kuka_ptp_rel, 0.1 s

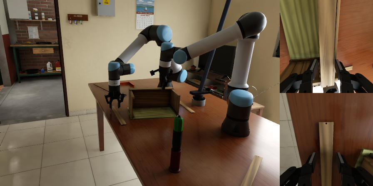R joints 18 34 93 127 90 -70, 635 -89 39, -1 0 -100, -100 3 1, 46. L joints 38 0 118 123 80 27, 317 -4 177, -5 -19 -98, -20 -96 19, 42. Camera 963 1176 561, -36 -88 -31, -93 37 2

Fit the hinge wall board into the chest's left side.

R: GRIP(45.7)
L: GRIP(45.5)
